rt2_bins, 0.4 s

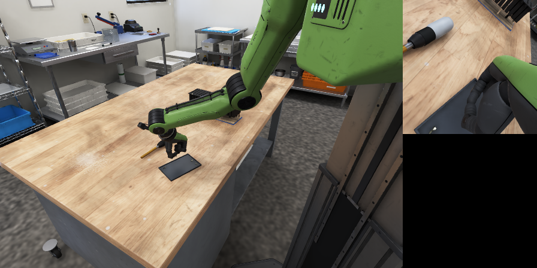R 333 -427 42, 5 12 -99, -63 -77 -12, 0, tips 18 39 106, 19 51 108, 7 45 64, -10 43 57. Base. Camera 338 291 606, -13 -83 -54, -99 16 0

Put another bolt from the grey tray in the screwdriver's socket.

0 152 113 132 129 116 181 255 128 128 128 128 128 128 128 128 128 128 128 128 128 128 128
